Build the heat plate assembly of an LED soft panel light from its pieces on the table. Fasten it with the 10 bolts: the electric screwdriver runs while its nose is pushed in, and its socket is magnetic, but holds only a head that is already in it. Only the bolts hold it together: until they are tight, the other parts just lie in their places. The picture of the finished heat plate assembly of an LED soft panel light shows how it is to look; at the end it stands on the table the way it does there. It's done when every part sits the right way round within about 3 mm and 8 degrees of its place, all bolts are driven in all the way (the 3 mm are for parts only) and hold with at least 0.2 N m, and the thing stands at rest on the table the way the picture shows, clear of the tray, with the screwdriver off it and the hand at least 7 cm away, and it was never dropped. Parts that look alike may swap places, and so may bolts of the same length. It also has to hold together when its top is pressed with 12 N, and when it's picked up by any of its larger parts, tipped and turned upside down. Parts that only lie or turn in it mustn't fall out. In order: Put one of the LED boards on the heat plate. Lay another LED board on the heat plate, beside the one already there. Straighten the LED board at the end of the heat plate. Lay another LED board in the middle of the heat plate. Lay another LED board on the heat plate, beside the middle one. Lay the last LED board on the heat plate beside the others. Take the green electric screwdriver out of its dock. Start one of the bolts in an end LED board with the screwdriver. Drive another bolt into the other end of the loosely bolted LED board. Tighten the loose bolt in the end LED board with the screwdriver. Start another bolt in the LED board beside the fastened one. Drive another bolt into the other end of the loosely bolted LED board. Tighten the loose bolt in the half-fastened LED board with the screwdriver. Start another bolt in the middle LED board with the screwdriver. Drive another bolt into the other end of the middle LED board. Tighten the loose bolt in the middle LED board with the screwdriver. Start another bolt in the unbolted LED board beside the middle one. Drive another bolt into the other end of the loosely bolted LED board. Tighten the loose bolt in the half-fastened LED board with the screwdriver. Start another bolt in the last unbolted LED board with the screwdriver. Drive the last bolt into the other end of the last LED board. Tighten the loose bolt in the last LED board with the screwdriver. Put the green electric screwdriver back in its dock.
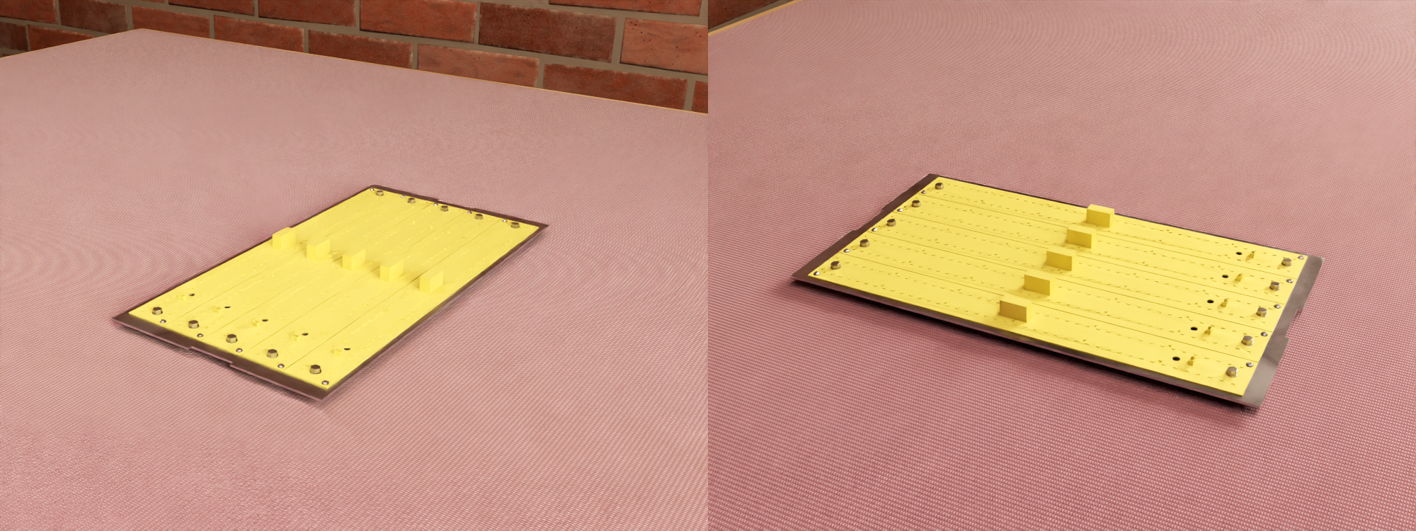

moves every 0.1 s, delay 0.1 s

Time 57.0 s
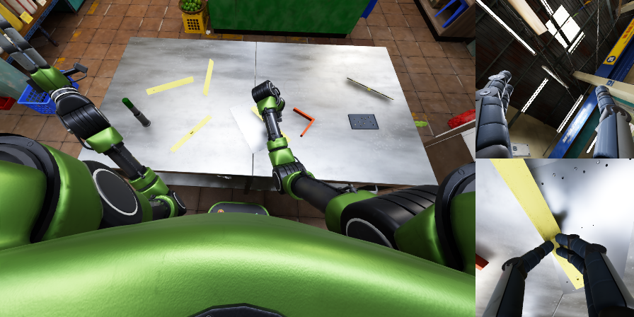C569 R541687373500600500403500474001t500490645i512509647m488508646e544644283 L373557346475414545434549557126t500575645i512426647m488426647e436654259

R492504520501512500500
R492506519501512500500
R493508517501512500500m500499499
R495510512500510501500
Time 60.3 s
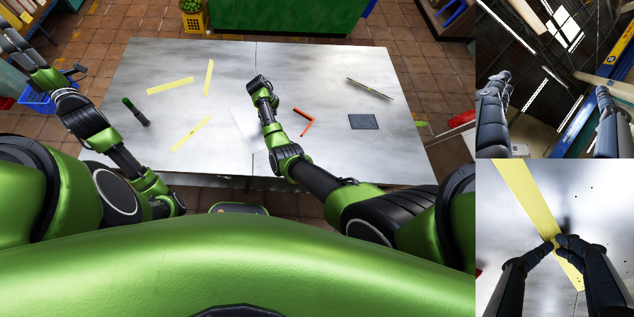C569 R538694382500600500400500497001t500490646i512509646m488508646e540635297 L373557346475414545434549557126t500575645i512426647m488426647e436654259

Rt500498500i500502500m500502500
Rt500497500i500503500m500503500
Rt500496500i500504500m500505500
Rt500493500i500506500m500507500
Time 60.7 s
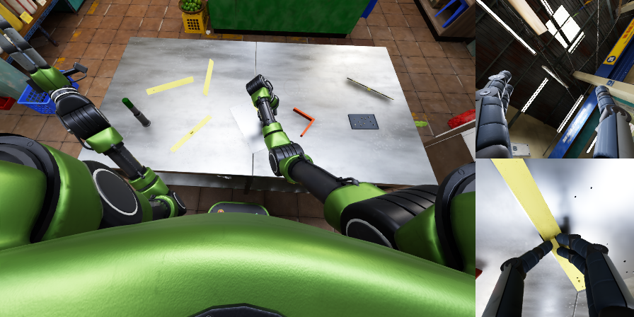C569 R538694382500600500400500497006t500488646i512512647m488510646e540635297 L373557346475414545434549557126t500575645i512426647m488426647e436654259

hold
hold
Rm500502501
Ri500501500
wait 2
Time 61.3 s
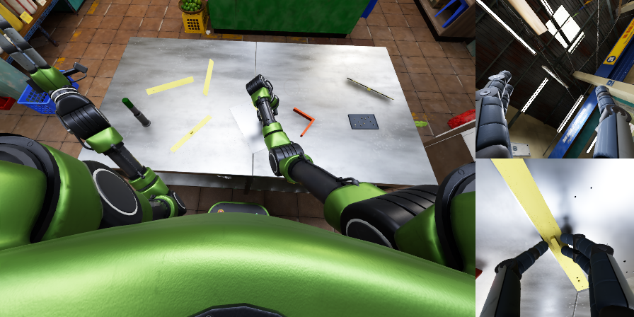C569 R538694382500600500400500497019t500481646i512517647m488517647e540635297 L373557346475414545434549557126t500575645i512426647m488426647e436654259

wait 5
R501498499
R501491498500496501500
R503484496500492501500
R506482489500488500500
R510486480500486500500
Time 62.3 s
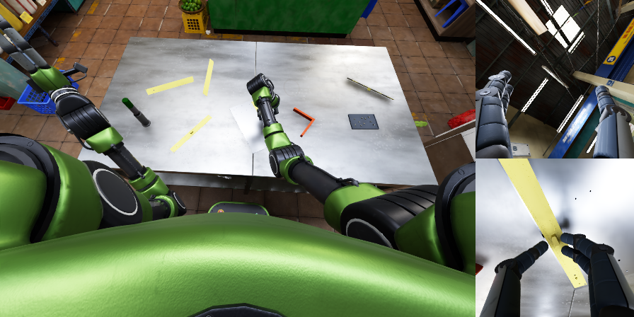C570 R538691381500600500400500494019t500481646i512517647m488517647e541636296 L373557346475414545434549557126t500575645i512426647m488426647e436654259

R513491473500486500500
R515492470500485500500
R514493469500485500500
R512493470500486500500
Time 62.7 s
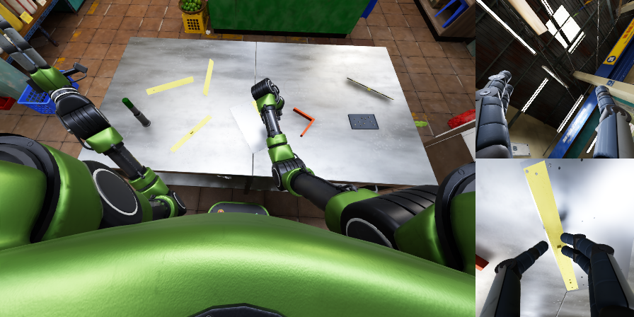C569 R542687373500600500403500475019t500481646i512517647m488517647e544643286 L373557346475414545434549557126t500575645i512426647m488426647e436654259

R510495473500487500500
R509496477500489500500
R506498484500493500500
hold
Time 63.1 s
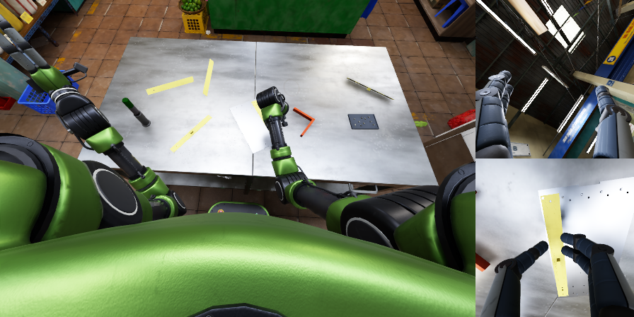C569 R545685364500600500408500461019t500481646i512517647m488517647e546648276 L373557346475414545434549557126t500575645i512426647m488426647e436654259

hold
hold
hold
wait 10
R499501503t500503499i500498499m500497499
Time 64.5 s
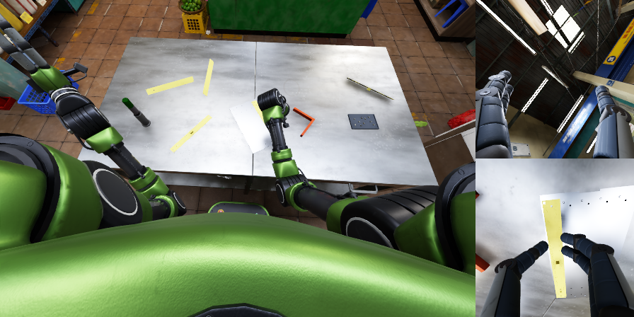C569 R546685363500600500409500460019t500481646i512517647m488517647e547649273 L373557346475414545434549557126t500575645i512426647m488426647e436654259

R495502510t500510496i500492497m500492497
R490504518t500518492i500486495m500486494
R487504524t500520491i500484494m500484494
R486505527t500512495i500490497m500490497
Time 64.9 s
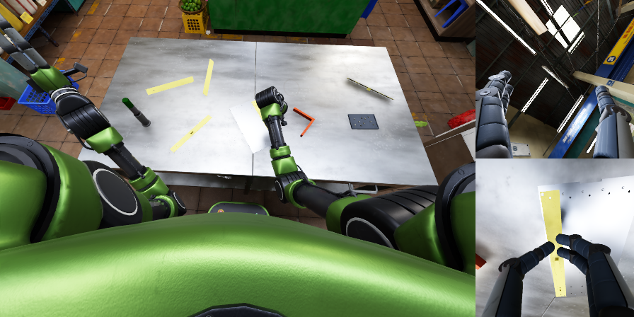C569 R542686369500600500408500460000t500495640i512508643m488507643e544647278 L371557349475414545434549558126t500575645i512426647m488426647e434653262

R486505527t500487506i500509504m500509504
R488507526m500510504
R490510522t500488505
R493513517
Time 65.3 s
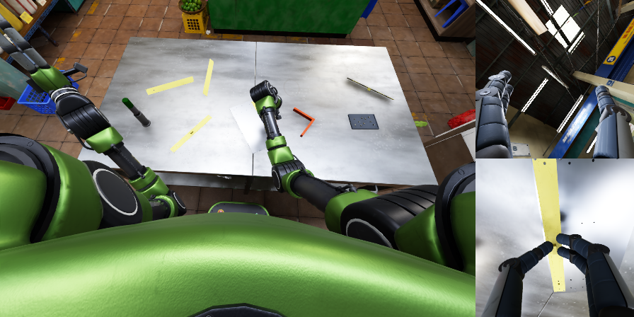C569 R539688375500600500409500460005t500489644i512511645m488511645e543643285 L373557346475414545434549557126t500575645i512426647m488426647e436654259

R496515509
R498512503
hold
R501502499
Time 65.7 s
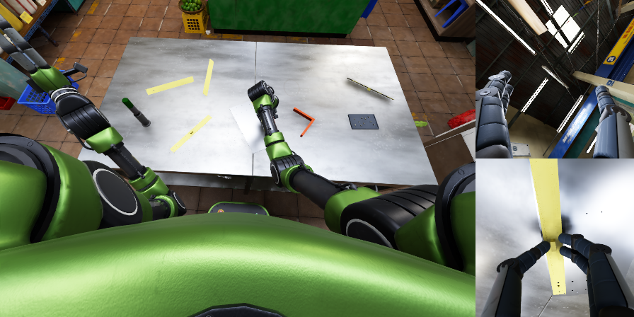C570 R537693380500600500409500460013t500484645i512514646m488514646e542641289 L373557346475414545434549557126t500575645i512426647m488426647e436654259

hold
hold
R501500499500499500500
hold
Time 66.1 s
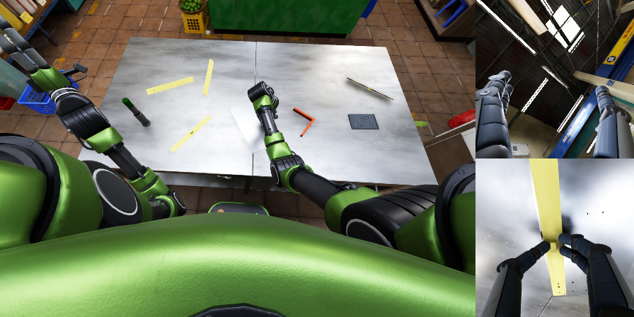C569 R537694380500600500409500460013t500484645i512514646m488514646e542641289 L373557346475414545434549557126t500575645i512426647m488426647e436654259

R500499499
hold
hold
R501500499
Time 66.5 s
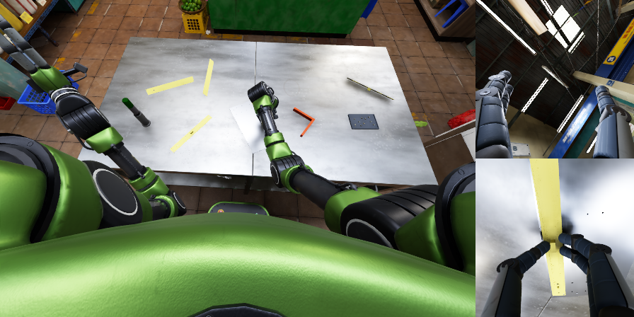C569 R537694380500600500409500459013t500484645i512514646m488514646e542641289 L373557346475414545434549557126t500575645i512426647m488426647e436654259

R501501500
R502502500
R501499499
hold
hold
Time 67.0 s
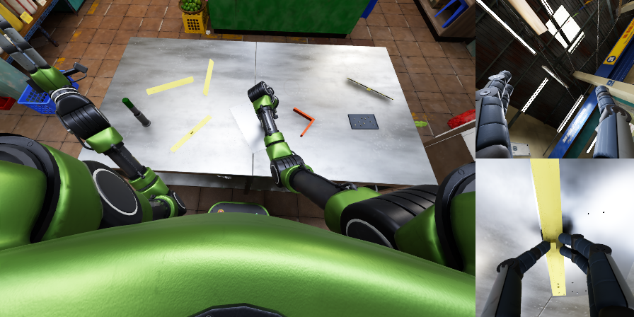C569 R537694380500600500409500459013t500484645i512514646m488514646e542641289 L373557346475414545434549557126t500575645i512426647m488426647e436654259

hold
hold
hold
hold
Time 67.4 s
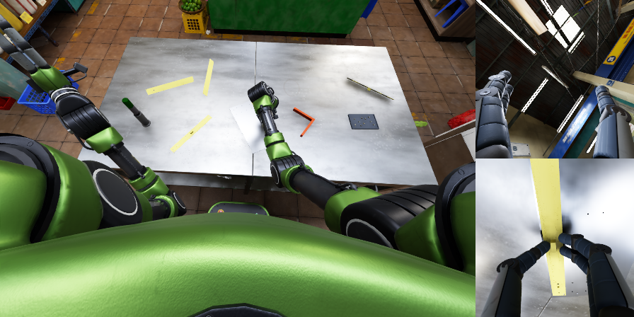C569 R537694380500600500409500459013t500484645i512514646m488514646e542641289 L373557346475414545434549557126t500575645i512426647m488426647e436654259

hold
R501499500
R501499502
R501498504500501500500t500505500i500496500m500495500
hold
Rt500505500i500496500m500495500
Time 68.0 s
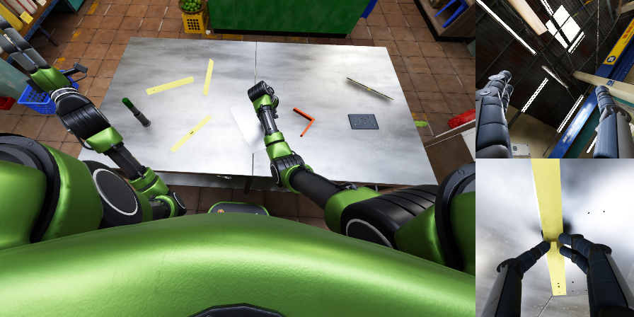C569 R537694381500600500409500459011t500485645i512514646m488514647e542641289 L373557346475414545434549557126t500575645i512426647m488426647e436654259

Rt500505500i500495500m500495500
R501499499t500499500i500498500m500499500
Rt500502499i500499499m500498499
hold
